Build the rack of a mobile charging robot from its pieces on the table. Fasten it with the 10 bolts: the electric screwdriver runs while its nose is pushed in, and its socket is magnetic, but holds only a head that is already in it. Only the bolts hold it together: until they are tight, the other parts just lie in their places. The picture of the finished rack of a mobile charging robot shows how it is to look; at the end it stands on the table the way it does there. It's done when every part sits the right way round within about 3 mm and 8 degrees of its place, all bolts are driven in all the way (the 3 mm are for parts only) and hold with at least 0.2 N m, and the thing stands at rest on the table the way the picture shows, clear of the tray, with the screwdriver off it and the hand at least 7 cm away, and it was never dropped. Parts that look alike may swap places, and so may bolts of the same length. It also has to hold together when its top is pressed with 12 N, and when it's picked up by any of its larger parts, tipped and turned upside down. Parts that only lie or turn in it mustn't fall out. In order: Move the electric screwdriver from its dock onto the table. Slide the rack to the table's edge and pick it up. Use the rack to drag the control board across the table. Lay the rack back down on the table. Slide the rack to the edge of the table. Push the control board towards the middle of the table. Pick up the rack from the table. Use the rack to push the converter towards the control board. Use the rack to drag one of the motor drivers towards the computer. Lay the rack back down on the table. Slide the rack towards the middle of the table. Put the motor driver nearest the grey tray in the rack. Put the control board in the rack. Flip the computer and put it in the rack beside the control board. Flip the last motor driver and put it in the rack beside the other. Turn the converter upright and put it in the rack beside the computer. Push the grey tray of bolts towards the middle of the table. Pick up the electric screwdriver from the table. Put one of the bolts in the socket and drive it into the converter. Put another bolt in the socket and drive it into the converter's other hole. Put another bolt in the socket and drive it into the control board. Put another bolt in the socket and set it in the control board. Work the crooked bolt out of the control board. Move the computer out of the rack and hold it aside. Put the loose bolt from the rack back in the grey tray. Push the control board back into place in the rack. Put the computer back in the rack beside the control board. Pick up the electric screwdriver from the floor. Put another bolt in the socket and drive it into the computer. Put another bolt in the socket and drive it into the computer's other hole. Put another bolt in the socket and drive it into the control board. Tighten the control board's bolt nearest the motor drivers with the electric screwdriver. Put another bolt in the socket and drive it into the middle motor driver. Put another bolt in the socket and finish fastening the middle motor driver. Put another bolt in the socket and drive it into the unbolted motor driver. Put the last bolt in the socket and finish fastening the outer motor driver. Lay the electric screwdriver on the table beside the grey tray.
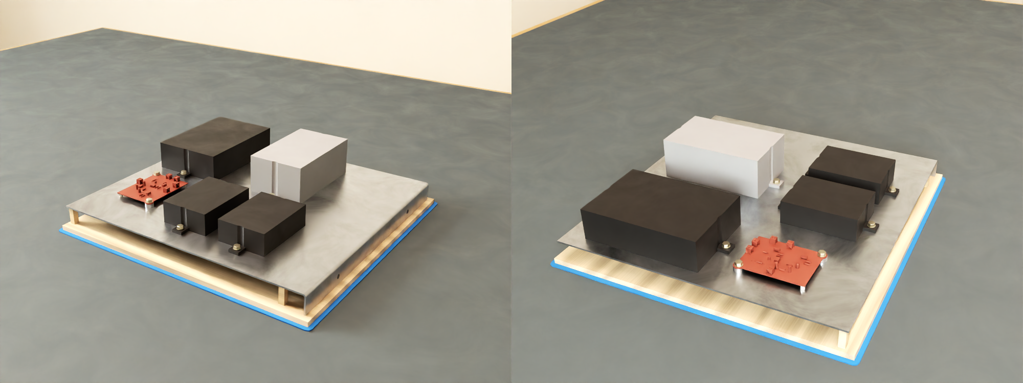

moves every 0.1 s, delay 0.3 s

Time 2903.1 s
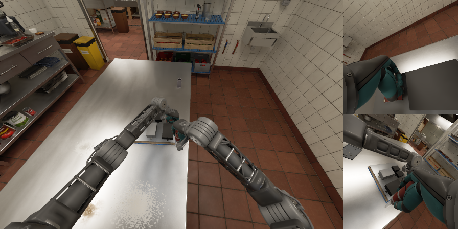C552 R504629312499600498455502589027t516524624i524565625m506566626r490543555e581618241 L497675364485599497405485473000t518461606i519447608m507456569r490459560e435614285 E514552

hold
hold
hold
hold
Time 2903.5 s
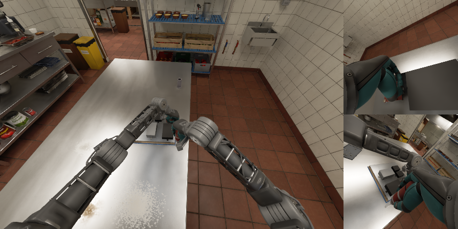C552 R504629312499600498455502589027t516524624i524565625m506566626r490543555e581618241 L497675364485599497405485473000t518461606i519447608m507456569r490459560e435614285 E514552

hold
hold
hold
hold
